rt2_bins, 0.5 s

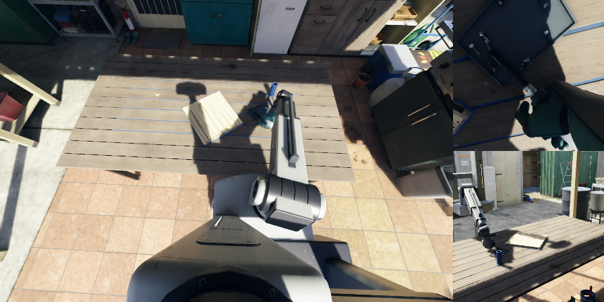R 516 -19 27, -57 73 -37, 11 -38 -92, 0, tips 36 64 102, 19 31 74, 5 29 74, -8 26 69, -19 27 70. Base. Camera 10 172 884, 36 1 -93, 3 -100 0

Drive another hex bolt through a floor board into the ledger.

0 129 139 129 129 128 107 255 128 128 128 127 129 128 128 128 128 128 128 128 128 128 128 128 128 128
